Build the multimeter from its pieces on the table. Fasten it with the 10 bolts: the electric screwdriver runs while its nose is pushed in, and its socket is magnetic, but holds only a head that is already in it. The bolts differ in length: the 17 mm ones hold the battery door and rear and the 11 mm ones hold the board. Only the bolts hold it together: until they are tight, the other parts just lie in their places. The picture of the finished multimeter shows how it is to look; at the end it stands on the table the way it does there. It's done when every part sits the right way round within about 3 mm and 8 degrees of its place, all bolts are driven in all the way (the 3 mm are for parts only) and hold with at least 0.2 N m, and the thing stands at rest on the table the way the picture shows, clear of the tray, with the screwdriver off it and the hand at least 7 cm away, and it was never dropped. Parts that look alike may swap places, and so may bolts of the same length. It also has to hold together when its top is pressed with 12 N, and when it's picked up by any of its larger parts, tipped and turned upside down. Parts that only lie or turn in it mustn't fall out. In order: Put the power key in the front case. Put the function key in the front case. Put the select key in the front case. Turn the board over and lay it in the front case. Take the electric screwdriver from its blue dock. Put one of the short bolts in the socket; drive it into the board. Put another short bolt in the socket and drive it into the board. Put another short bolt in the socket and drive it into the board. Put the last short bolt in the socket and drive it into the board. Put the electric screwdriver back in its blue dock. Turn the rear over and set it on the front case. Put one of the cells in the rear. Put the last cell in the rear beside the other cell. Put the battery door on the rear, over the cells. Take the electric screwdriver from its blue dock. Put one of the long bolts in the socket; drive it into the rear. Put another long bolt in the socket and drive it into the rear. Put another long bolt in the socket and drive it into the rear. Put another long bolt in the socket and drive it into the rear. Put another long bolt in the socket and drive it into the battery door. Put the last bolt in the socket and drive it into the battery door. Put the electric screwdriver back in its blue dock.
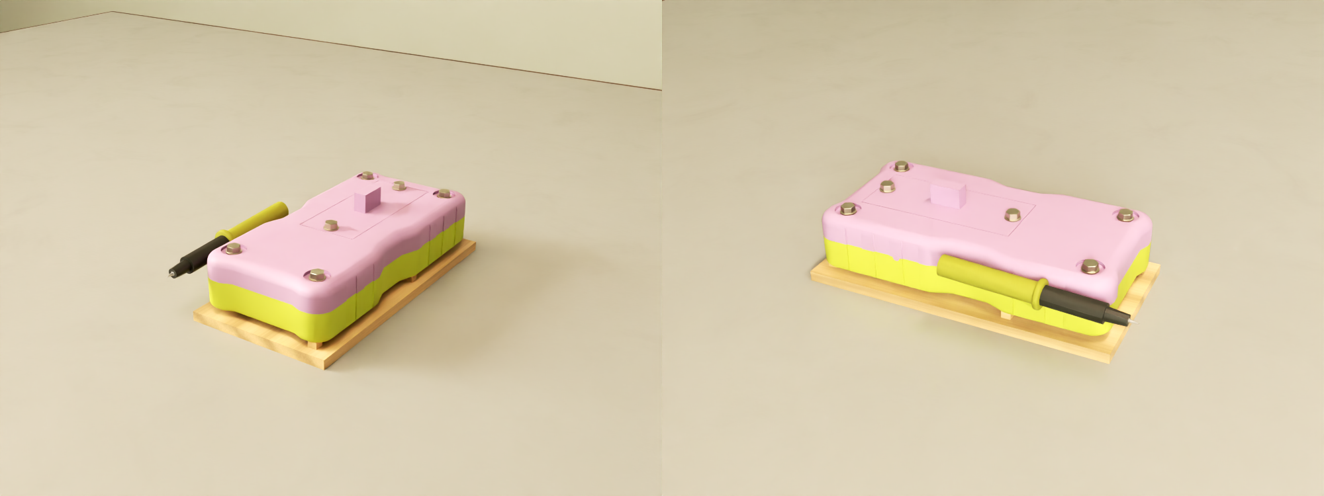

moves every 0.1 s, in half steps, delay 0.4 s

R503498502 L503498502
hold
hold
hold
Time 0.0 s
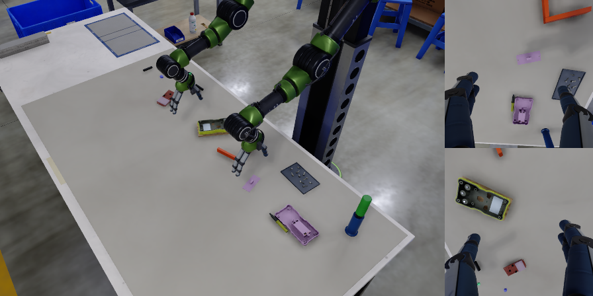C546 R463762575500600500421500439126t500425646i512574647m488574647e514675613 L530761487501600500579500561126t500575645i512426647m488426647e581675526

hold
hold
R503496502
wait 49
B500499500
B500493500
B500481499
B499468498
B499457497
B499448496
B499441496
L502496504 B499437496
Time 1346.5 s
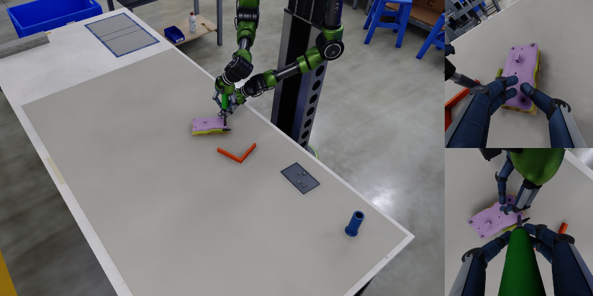C546 R505768577500600501595500470016t500483645i512515646m488516646e532700656 L502791591430556456478542588004t500511645i512490647m488490646e617706605

Rt500510497 L499506502
L502506501
L502506501
Rt500509497 L502508501
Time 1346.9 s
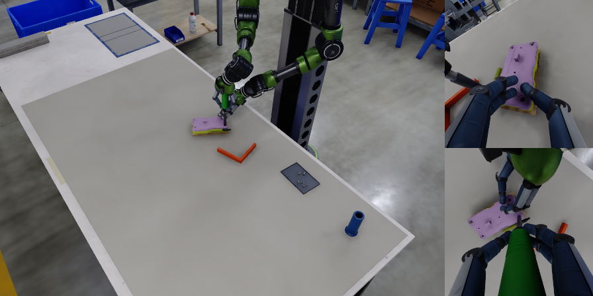C546 R505768577500600501595500470016t500483645i512515646m488516646e532700656 L502792591430556456478542588004t500511645i512490647m488490646e617706605

R502498501 L502500501
Lt500502501
hold
hold
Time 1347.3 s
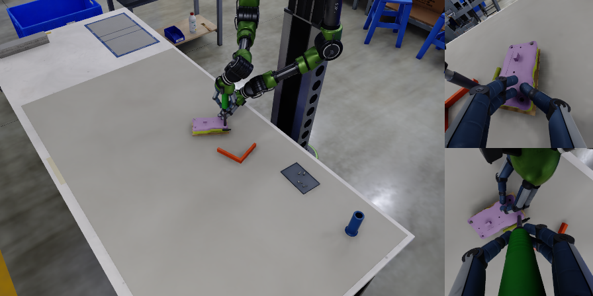C546 R505767577500600500595500470016t500483645i512515646m488516646e532700656 L502793591430556456477542588003t500510645i512490647m488490646e616706605

Lt500503501
hold
R500502503
hold
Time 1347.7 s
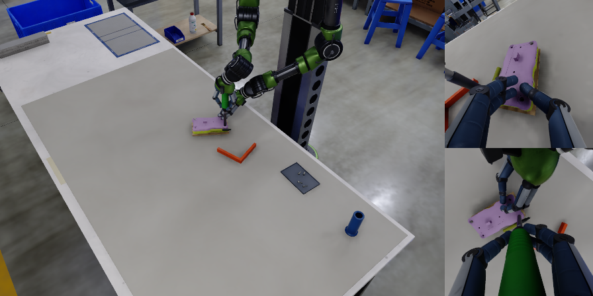C546 R505767577500600501595500470016t500483645i512515646m488516646e532700656 L502793591430556456478542588003t500510645i512490647m488490646e616706605

hold
R500500503 L500504500
R500494503 Lt500503502
R502490501 Lt500504502
R500484500
R500478500i500495498 L502504501498500499500
R500476503 L502502501t500505502
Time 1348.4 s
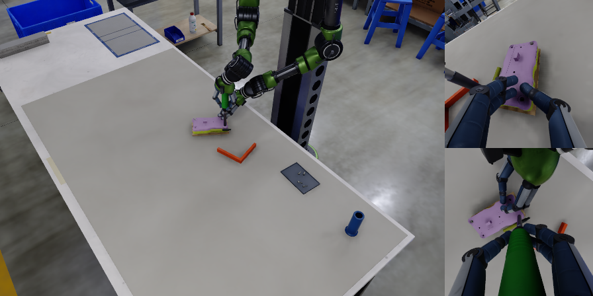C546 R505767577500600501595500470016t500483645i512516646m488516646e532700656 L502793591430556456478542588003t500510645i512490647m488490646e616706605

R502478504
R502478504 L503496502
R502476501 L503490502t500505502
R502480501 L503480502
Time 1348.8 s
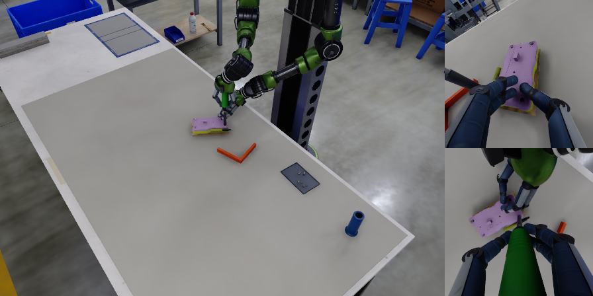C546 R505764577500600501595500470016t500483645i512516646m488516646e532700657 L502793591430556456478542588003t500510645i512490647m488490646e616706605

R503484502 L502472504
R502490504 L502476504t500498499
Lt500497498
hold
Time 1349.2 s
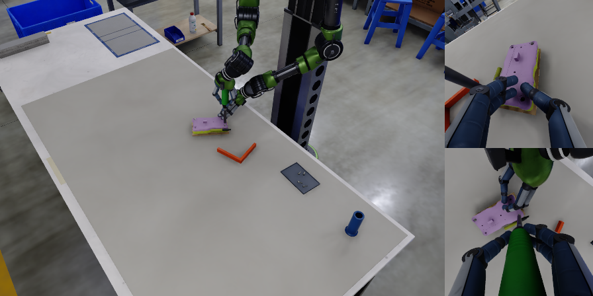C546 R505761577501600501595500470016t500483645i512516646m488516646e532701657 L502792591430556456478542588006t500513647i512490647m488490646e617706605

Lt500498499
L500498500
Rt500510496
hold
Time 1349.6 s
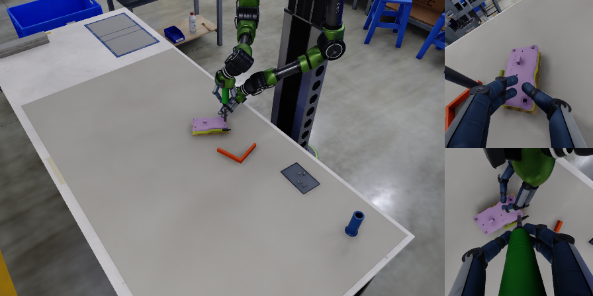C546 R506760578500600501595500470016t500483645i512516646m488516646e532701657 L502789591430556456478542588005t500512646i512490647m488490646e619706605

hold
hold
hold
hold
hold
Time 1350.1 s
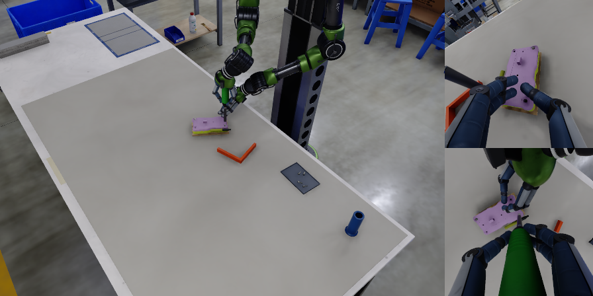C546 R506760578501600501595500470016t500483645i512516646m488516646e532701657 L502788591430556456478542588004t500511645i512490647m488490646e619706605

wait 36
R503496500 L502498501
R505492494497498498500 L506492499501498498500
R509486482495494493500 L513486490504494498500t500502500i500498500m500498500
R520476462491490488500 L531484473509488495500
R528468441489484481500 L552488457516482490500
R539462424486480476500 L572494440521478486500
R543462412481478472500 L586498430524474483500
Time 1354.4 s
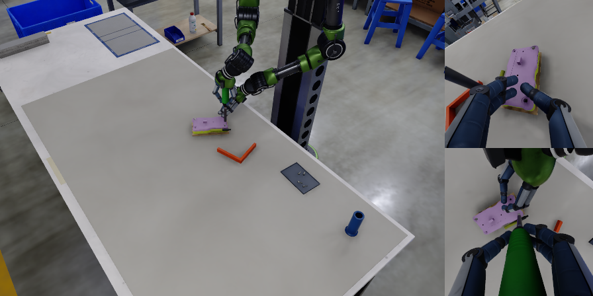C546 R506759577501600500596499470016t500483645i512516646m488516646e532700657 L502788590431556455477542588004t500511645i512490647m488490646e620706606

R548462410481476470500 L592502425525470481500
R546464412481476470500 L590502423526470480500
R544464418481476472500 L588502424526468480500
R539466424483480474500 L589500422526470480500
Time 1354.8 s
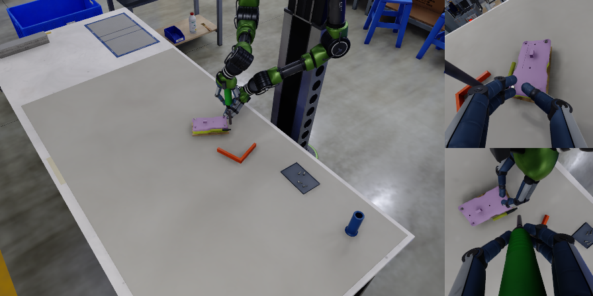C546 R511755566513599494597486480016t500483645i512516646m488516646e531697650 L512786582439565455471535589008t500513645i512488647m488488646e626704610

R531474441485484480500 L590502421526468480500
R519482459490490487500 L591504419526470480500
R509490482495494493500 L591506416526468480500
R504494495 L591504416526470480500
